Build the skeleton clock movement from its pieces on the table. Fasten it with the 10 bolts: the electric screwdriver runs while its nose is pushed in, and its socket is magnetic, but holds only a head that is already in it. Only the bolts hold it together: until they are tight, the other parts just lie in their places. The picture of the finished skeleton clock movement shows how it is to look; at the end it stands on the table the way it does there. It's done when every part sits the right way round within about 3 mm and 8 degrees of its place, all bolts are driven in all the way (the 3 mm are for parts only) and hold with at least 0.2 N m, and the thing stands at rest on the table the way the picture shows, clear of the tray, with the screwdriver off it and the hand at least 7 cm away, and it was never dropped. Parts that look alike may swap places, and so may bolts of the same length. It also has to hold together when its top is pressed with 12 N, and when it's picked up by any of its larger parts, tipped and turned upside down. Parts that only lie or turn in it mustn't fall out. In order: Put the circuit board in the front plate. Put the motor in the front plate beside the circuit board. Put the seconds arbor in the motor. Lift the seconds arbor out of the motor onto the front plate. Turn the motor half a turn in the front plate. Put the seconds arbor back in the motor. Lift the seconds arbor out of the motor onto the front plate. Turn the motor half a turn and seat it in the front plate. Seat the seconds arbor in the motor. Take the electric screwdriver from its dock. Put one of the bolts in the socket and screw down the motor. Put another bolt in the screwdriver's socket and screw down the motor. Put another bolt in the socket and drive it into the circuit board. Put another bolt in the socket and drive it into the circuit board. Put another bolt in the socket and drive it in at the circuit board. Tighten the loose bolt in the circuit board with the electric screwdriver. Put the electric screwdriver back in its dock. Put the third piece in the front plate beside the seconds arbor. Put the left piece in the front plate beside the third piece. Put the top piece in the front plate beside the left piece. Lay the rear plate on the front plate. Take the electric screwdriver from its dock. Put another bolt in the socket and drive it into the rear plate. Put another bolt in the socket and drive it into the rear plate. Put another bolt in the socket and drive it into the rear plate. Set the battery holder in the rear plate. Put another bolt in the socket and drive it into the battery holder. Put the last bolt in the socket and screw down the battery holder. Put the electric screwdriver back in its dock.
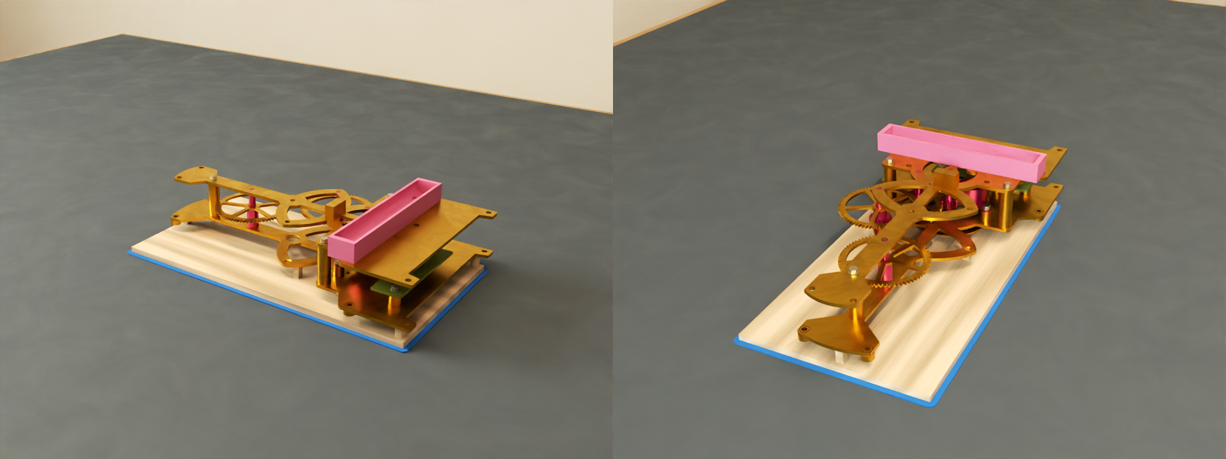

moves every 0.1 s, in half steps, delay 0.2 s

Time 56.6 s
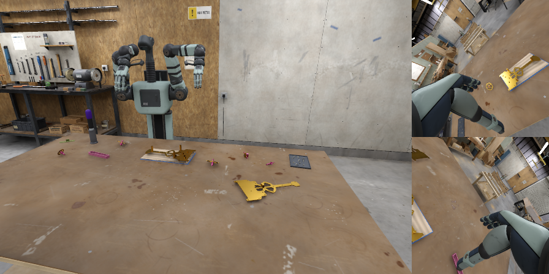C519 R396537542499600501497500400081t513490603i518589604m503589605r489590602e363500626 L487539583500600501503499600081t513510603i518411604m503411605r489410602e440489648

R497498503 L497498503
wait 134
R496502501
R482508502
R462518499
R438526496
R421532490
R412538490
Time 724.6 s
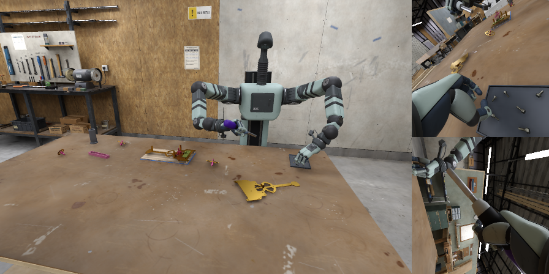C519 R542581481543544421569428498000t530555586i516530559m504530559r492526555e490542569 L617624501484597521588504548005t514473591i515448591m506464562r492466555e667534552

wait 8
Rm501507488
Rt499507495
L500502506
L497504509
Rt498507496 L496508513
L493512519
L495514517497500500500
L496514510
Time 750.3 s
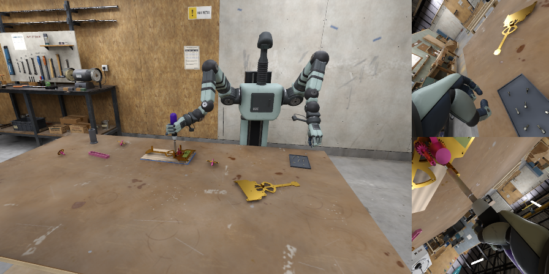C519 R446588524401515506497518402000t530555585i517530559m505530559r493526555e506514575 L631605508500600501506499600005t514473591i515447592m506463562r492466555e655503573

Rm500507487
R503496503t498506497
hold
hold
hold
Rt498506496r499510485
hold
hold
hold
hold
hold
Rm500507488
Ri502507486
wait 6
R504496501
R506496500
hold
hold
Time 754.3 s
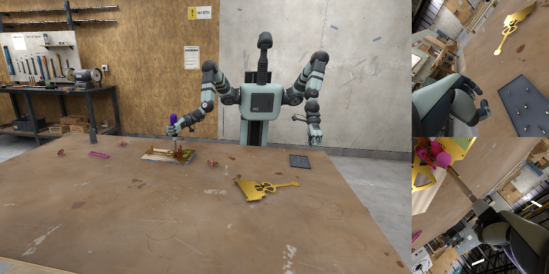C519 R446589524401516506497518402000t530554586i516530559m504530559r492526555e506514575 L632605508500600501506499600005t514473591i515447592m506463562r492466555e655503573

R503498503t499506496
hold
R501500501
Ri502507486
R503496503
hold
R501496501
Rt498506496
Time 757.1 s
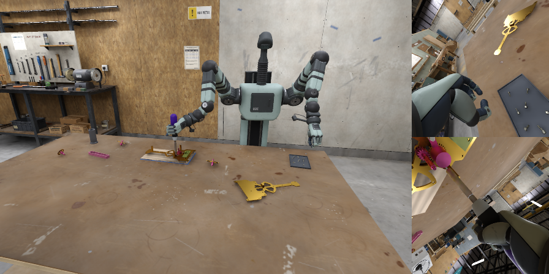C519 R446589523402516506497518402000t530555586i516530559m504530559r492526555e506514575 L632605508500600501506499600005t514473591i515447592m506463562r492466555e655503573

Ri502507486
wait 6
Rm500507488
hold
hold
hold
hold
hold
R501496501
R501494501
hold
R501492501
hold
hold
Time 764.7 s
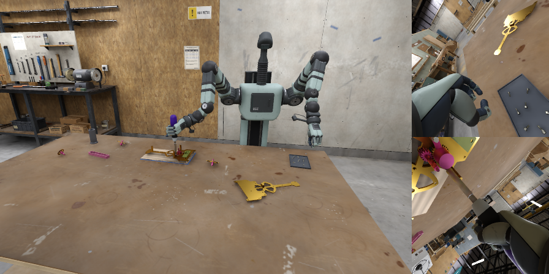C519 R446590524401516506497518402000t530555585i516530559m504530559r492526555e506515574 L632605508500600501506499600005t514473591i515447592m506463562r492466555e655503573

R501498501
hold
hold
hold
hold
hold
hold
Rt498506496r499510485
hold
hold
hold
hold
hold
hold
hold
Rm501507488
R503498503
hold
hold
hold
Ri502507486
hold
Rm500507488
hold
Rt498506497
hold
hold
Rr499510486
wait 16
Rr500510485
hold
Rm500507488
R503498503
R503500503t498506495
Rr499510485
hold
Ri501507487
Rt499505497
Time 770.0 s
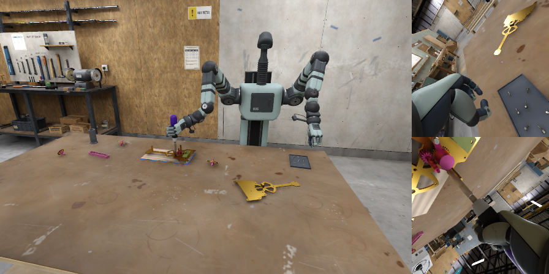C519 R446590524402516506497518402000t530556584i517530559m504530558r492526555e506515574 L632605508500600501506499600005t514473591i515447592m506463562r492466555e655503573

hold
Rt499505498
hold
Rt498504498
hold
hold
hold
hold
hold
Rt498504498
hold
hold
hold
Rt499503497i502507486
hold
hold
hold
hold
Rt498503499
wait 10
Rr499511486
hold
Rt499503498
hold
R501502501m501507488
R501504501
R501504501
R501504501
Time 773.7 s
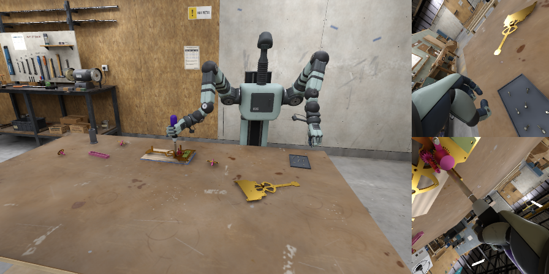C519 R446591524402516506497518402000t530555585i517530559m505530558r492526555e506515574 L632605508500600501506499600005t514473591i515447592m506463562r492466555e655503572

R501506501
hold
R500506500
hold
R500506503m500507488
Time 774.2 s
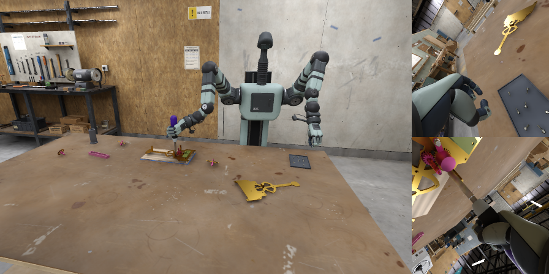C519 R446591524402516506497518402000t530555585i517530559m505530558r492526555e506516574 L632605508500600501506499600005t514473591i515447592m506463562r492466555e655503572

hold
R501506501
R501506501
hold
R501506501
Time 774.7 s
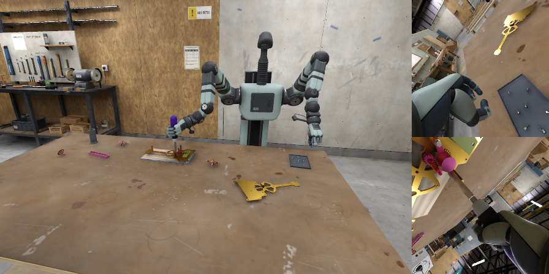C519 R446592524402517506497518402000t530555585i517530559m505530558r492526555e505516574 L632605508500600501506499600005t514473591i515447592m506463562r492466555e655503572

R501508501
hold
hold
hold
hold
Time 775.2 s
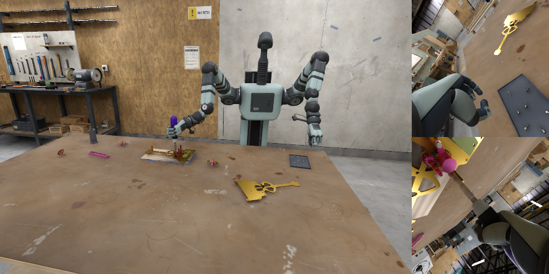C519 R446592524402516506497518402000t530555585i517530559m505530558r492526555e505516573 L632605508500600500506499600005t514473591i515447592m506463562r492466555e655503572

Rt498504498
R500508503
hold
hold
R500506500
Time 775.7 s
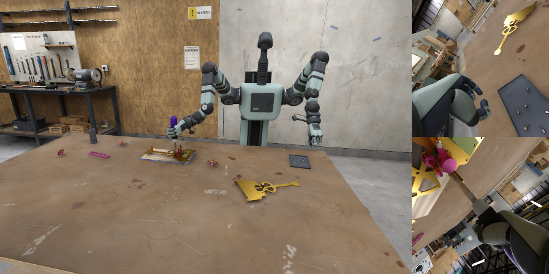C519 R446592524402517506497518402000t530555586i517530559m505530558r492526555e505516573 L632605508500600500506499600005t514473591i515447592m506463562r492466555e655503572

hold
R501506501
hold
R501508501
hold
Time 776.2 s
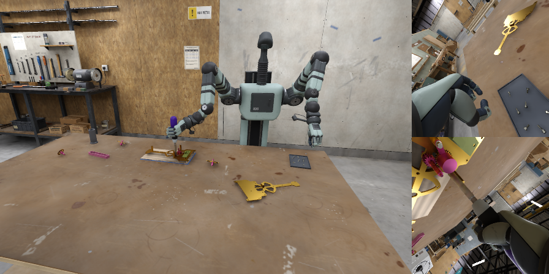C519 R446592524402517506497518402000t530555586i517530559m505530558r492526555e505516573 L632605508500600501506499600005t514473591i515447592m506463562r492466555e655503572

hold
hold
hold
hold
Rr500511486
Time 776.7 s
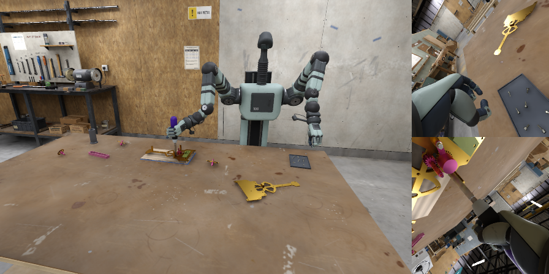C519 R446593524402517506497518402000t530555586i517530559m505530558r492526555e505517573 L632605508500600500506499600005t514473591i515447592m506463562r492466555e655503572

hold
hold
Rt499504498i501507487
R500508503
hold
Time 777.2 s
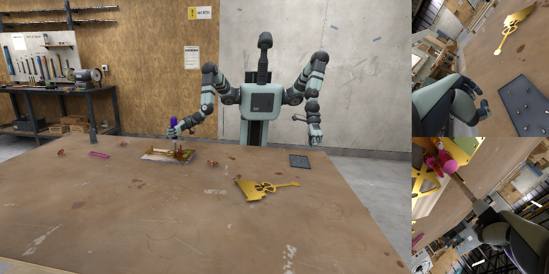C519 R446593524402516505498518402000t530555586i517530559m504530559r493526555e505517573 L632605508500600501506499600005t514473591i515447592m506463562r492466555e655503572

hold
hold
hold
Ri502507487r499511487
hold
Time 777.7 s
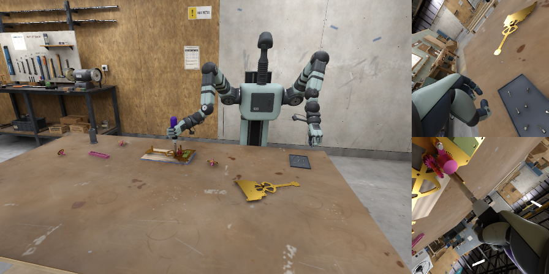C519 R446593524402517506497518402000t530555586i516530559m504530559r493526555e505517573 L632605508500600500506500600005t514473591i515447592m506463562r492466555e655503572

hold
hold
Rm501506487e667532413
hold
hold
hold
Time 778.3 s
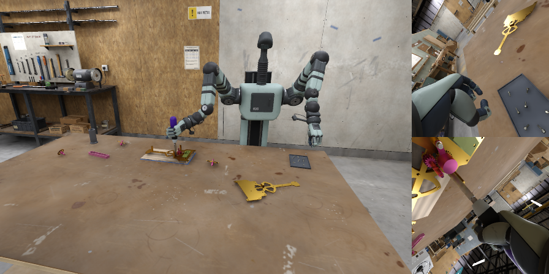C519 R446593524402517506497518402000t530555586i517530559m504530559r492526555e523518564 L632605508500600500506500600005t514473591i515447592m506463562r492466555e655503572

R497510503
hold
R501508501
Rt498503497
hold
